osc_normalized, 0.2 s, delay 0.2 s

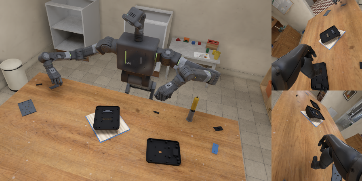R 285 -531 109, 5 10 -99, 50 86 11, 26, tips 16 19 107, 16 75 107, 6 43 74, -10 40 66, -21 39 60. L 380 267 293, 0 0 -100, -50 87 0, 13, tips 18 -27 106, 17 -67 108, 7 -44 74, -10 -40 66, -21 -39 60. Base. Camera 1321 307 1126, -75 -17 -65, -28 96 7

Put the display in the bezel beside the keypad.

[-0.130, -0.192, -0.103, -0.074, -0.011, -0.011, 0.47, 0.000, 0.000, 0.000, 0.000, 0.000, 0.000, 0.000, 0.000, 0.000, 0.000, 0.000, 0.000, 0.000, 0.000, 0.000, -0.002, -0.001, 0.001, 0.000, 0.000, 0.000, 0.73, 0.000, 0.000, 0.000, 0.000, 0.000, 0.000, 0.000, 0.000, 0.000, 0.000, 0.000, 0.000, 0.000, 0.000, 0.000, 0.000, 0.000, 0.000]
